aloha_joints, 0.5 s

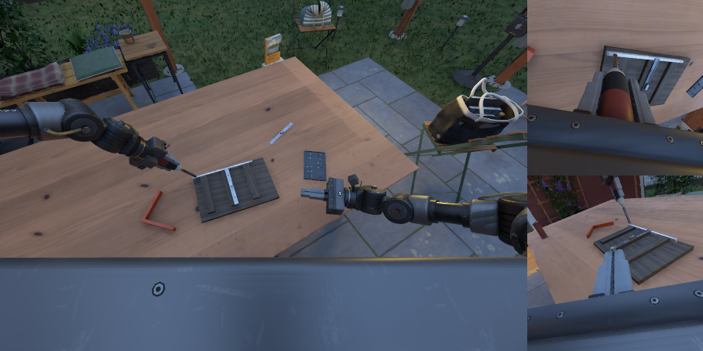R joints 41 52 -99 97 13 34 -137, 402 -136 140, 17 98 -9, 99 -17 0, 2. L joints 89 54 -123 99 -35 6 -27, 511 327 143, 14 -39 -91, 31 -86 42, 32. Torso joints 831. Base. Head 0 60. Camera 116 1 750, 50 0 -87, 0 -100 0
[1.552, 0.945, -2.146, 1.728, -0.606, 0.100, -0.469, 0.29, 0.711, 0.903, -1.723, 1.700, 0.226, 0.594, -2.392, 0.02, 0.831, 0.000, 0.000, 0.000, -0.002, 1.048]

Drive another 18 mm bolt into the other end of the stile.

[1.627, 0.944, -2.118, 1.815, -0.696, 0.082, -0.390, 0.09, 0.708, 0.789, -1.747, 1.628, 0.257, 0.552, -2.387, 0.00, 0.838, 0.000, 0.000, 0.000, 0.001, 1.046]
